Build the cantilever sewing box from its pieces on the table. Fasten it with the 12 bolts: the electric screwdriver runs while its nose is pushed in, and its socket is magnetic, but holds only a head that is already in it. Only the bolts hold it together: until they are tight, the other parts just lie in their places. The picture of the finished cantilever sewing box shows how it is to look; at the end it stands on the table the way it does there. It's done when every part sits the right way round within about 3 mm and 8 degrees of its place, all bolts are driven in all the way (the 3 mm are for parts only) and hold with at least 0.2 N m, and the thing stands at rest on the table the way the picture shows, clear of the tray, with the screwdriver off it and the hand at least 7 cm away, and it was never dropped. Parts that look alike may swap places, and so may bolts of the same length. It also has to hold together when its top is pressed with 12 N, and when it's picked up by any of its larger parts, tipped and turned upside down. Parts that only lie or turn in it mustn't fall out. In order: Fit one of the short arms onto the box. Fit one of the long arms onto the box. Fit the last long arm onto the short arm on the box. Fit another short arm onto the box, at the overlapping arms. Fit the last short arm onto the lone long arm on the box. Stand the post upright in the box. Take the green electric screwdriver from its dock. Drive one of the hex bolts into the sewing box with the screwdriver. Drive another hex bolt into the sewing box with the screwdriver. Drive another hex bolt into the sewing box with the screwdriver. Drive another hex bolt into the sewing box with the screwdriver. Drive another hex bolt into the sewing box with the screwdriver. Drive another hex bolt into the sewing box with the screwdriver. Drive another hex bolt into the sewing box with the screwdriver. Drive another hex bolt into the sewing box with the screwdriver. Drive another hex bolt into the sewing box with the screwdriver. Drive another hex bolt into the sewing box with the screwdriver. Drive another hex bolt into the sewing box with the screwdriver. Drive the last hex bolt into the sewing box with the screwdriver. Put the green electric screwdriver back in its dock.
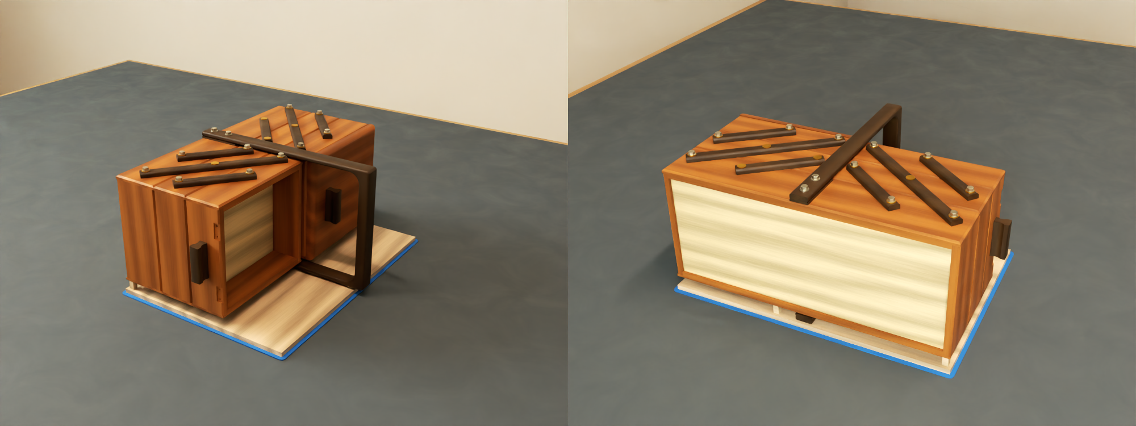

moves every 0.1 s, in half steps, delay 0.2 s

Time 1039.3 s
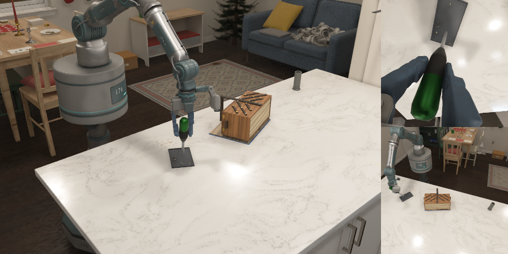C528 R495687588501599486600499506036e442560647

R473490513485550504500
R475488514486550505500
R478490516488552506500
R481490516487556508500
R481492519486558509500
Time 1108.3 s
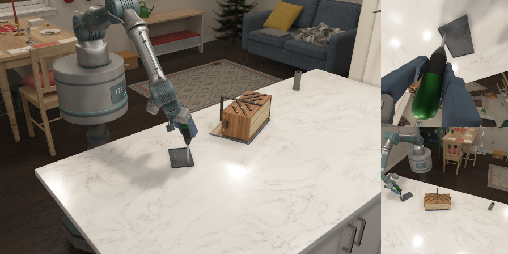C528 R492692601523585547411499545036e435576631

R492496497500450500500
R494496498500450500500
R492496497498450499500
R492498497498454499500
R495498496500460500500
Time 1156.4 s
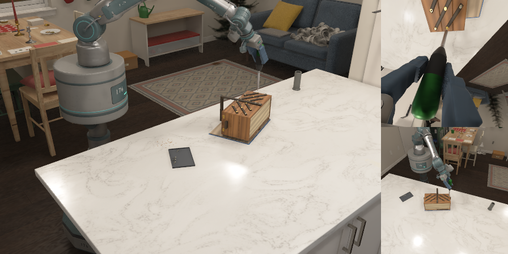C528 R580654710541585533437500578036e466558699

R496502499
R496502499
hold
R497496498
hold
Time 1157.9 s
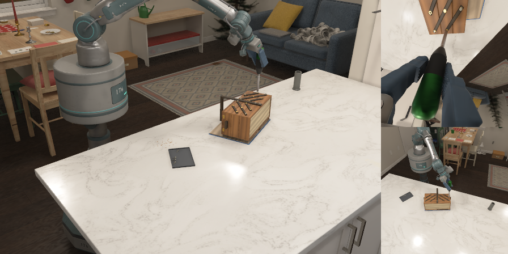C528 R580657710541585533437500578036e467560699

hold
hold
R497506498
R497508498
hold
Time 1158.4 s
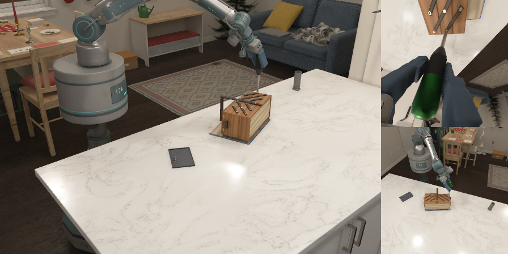C528 R580657710542585533437500578036e468560699

hold
hold
R497506500
hold
R496508499
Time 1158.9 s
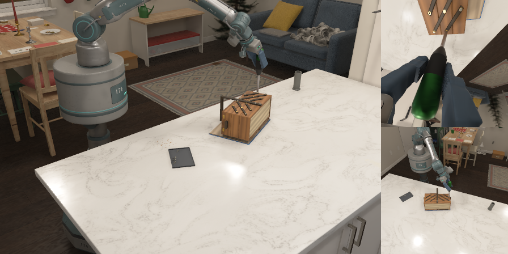C528 R580658710542584534437500578036e468561699

hold
R497506498
hold
hold
hold
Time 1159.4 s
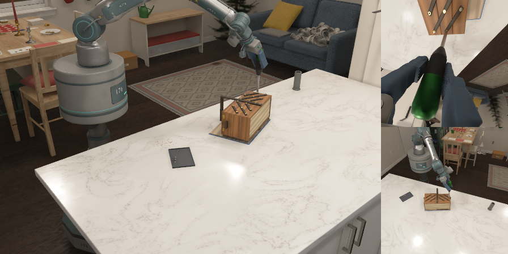C528 R580658710542585534437500578036e468561699

R496508499
hold
hold
hold
hold
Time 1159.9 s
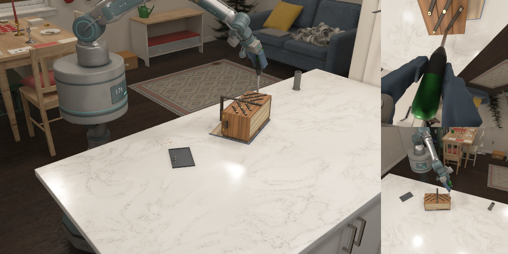C528 R580658710542584533437500578036e468561699

hold
hold
hold
hold
R497508498
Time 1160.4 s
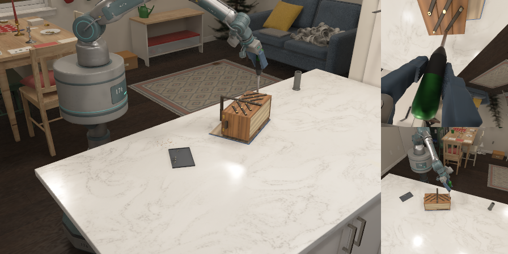C528 R580658710542584533437500578036e468561699

hold
hold
hold
hold
hold
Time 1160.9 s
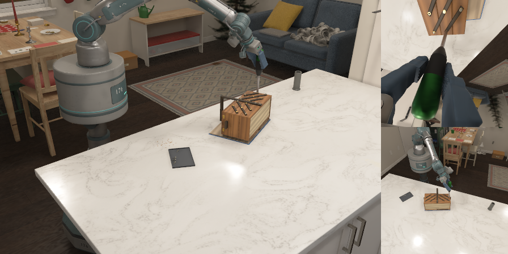C528 R580659710542584534437500578036e468561698

hold
hold
hold
hold
R496508499
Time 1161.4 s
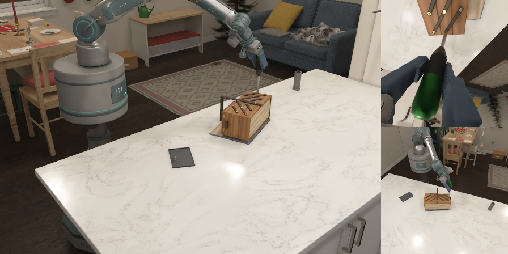C528 R580659710542584534437500578036e468561698

hold
hold
hold
hold
hold
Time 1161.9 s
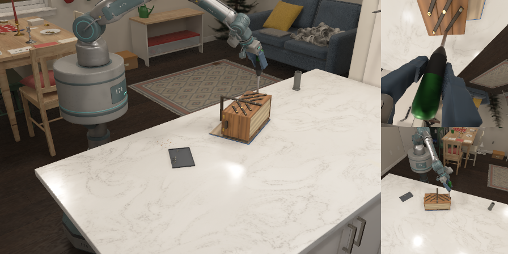C528 R580659710542584533437500578036e468561699

hold
hold
hold
hold
hold
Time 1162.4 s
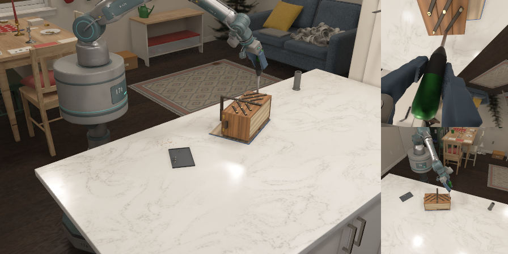C528 R580659710542584533437500578036e468561699

hold
hold
hold
hold
hold
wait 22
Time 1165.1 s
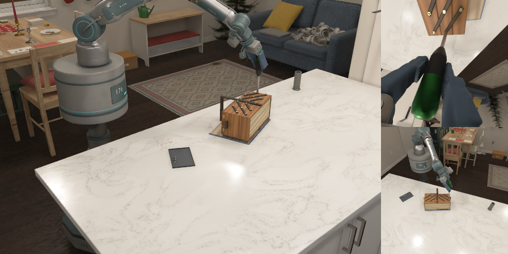C528 R580659710542584533437500578036e468561699

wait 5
R497502498
R497496498
R497490498
R497486498
R492474494
R485454489
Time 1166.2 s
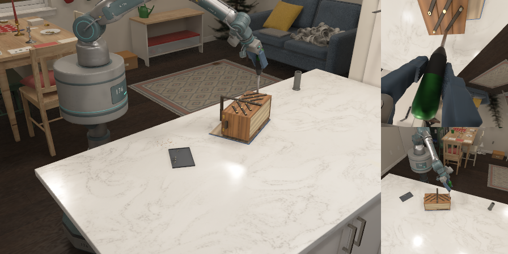C528 R580658710541585534437500578036e468561699

R461446472498502499500
R437456454500506500500
R419474438500510500500
R414486432500514500500
R412496428500516500500
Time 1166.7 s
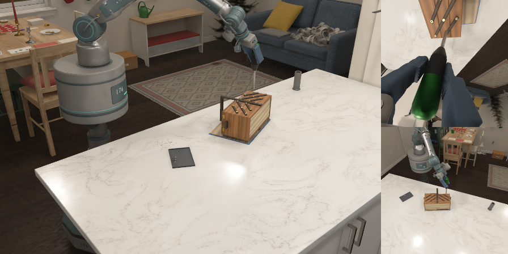C528 R569649701543584532441500580036e459548695

R411500425499516502500
R412504423499518502500
R414506427499520502500
R414508427500520500500
R413510429500518500500
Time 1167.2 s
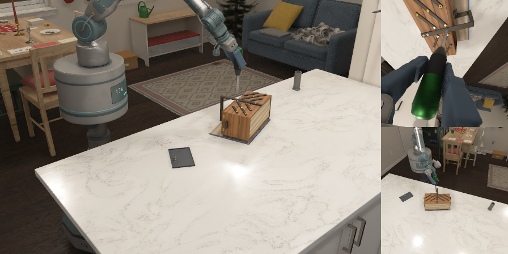C528 R548650683548584524454501589036e446536689

R412512428502518501500
R412512431499518502500
R414512432499518502500
R414514435499518502500
R415520433500520500500
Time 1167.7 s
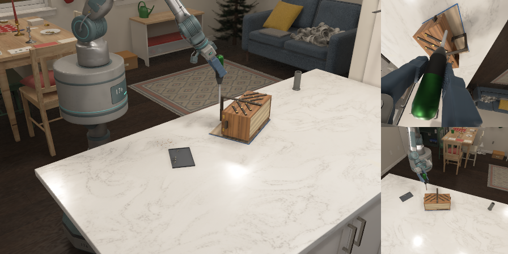C528 R527654665551584517469500595036e435529683

R416526431499520502500
R418532432499520502500
R421532435499518502500
R420538436500518500500
R422540438500518500500
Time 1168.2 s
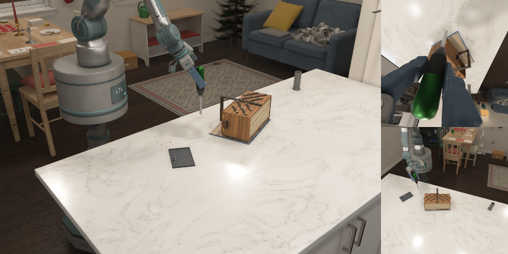C528 R507661648553584508485500599036e428528674

R424552442499518502500
R430562446497518500500
R443570456497514500500
R458572469499510502500
R475564484
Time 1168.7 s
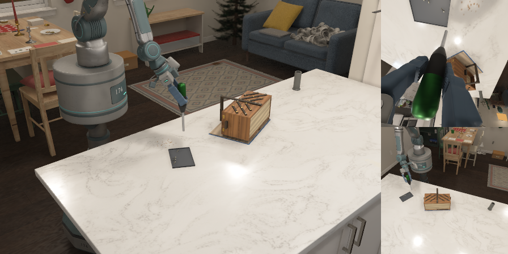C528 R489675633554584500500500600036e427534661

R488554496
R496532502
R498512503
hold
hold
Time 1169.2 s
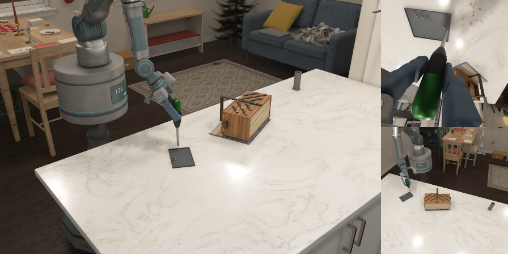C528 R486688630554584499502500600036e431543653

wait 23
R499496502
R499502494
R497510488
R497516488
R498516493
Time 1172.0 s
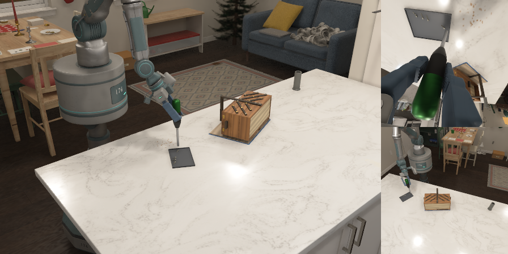C528 R486688629554584499502500600036e431544652

R498510499
hold
hold
hold
hold
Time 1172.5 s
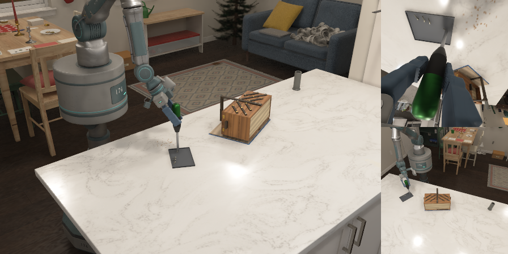C528 R486692628554584499502500600036e432547650

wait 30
R501498498
R504496491
R509496482498498499500
R511498478498492499500
R511498478498484499500
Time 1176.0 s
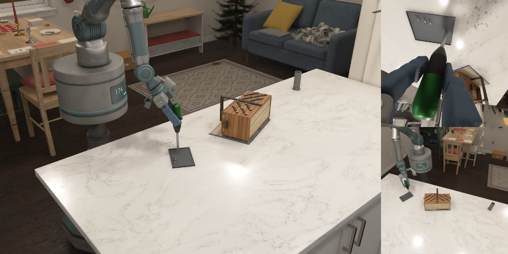C528 R487692626554584499501500600036e432547649

R508496479500474500500
R507496478500466500500
R505498476498462499500
R502498477498462499500
R504498478498462499500
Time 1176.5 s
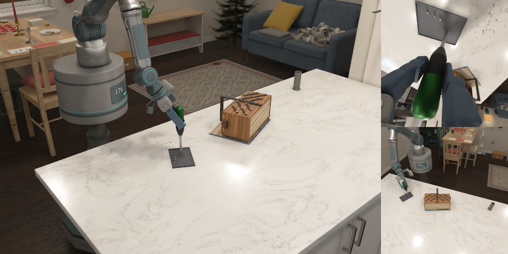C528 R489692620552584512478500597036e430551644

R505498476498464499500
R506498475497464500500
R505498476499462502500
R506498475498462499500
R506498475498462499500
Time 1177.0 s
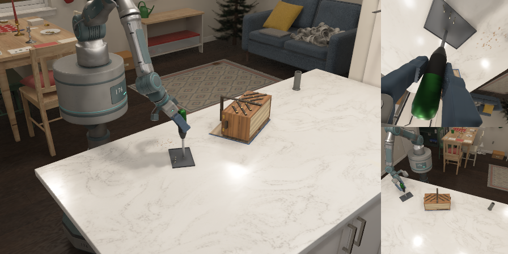C528 R490692613545584529447500585036e430558638

R506498475498462499500
R506498475498462499500
R506498475498464499500
R506498475498464499500
R505498476498466499500
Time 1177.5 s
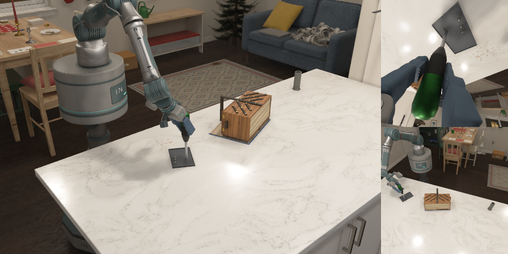C528 R491692606534584542422500562036e432569633

R503498482497474500500
hold
R500492503498500499500
R501480506498506499500
R504474505500514500500
